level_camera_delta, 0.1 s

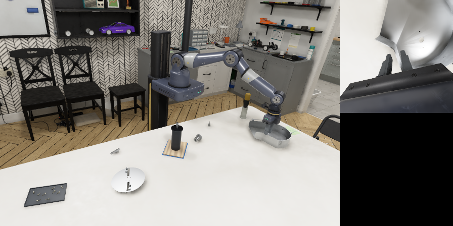R 625 703 1158, 0 100 0, 81 0 59, 24. Base. Camera 776, 2 46 89, 100 -5 0

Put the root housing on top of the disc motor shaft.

R501514500501501499500 B500500500
